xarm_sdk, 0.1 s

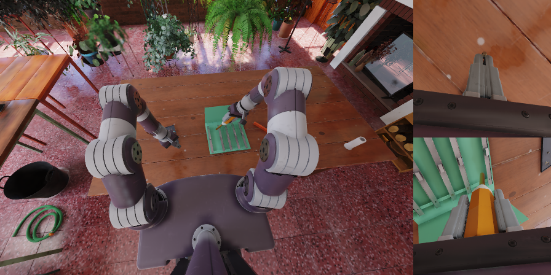R 473 -185 943, 14 42 -89, -2 90 43, 35. L 404 121 822, -1 -36 -93, -51 80 -31, 2. Base. Camera 9 -8 1581, 49 -6 -87, -12 -99 0
right.set_servo_cartesian([473.0, -185.3, 943.0, 154.5, 8.0, 177.8])
right.set_gripper_position(318)
left.set_servo_cartesian([404.4, 121.3, 821.8, -161.9, -11.3, -151.0])
left.set_gripper_position(15)
base.move(0.0, 0.0, 0.0)

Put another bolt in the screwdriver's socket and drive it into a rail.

right.set_servo_cartesian([443.7, -141.6, 952.8, 149.2, 4.8, 178.2])
right.set_gripper_position(228)
left.set_servo_cartesian([393.1, 112.9, 822.9, -166.2, -18.6, -129.3])
left.set_gripper_position(0)
base.move(0.0, 0.1, 0.0)
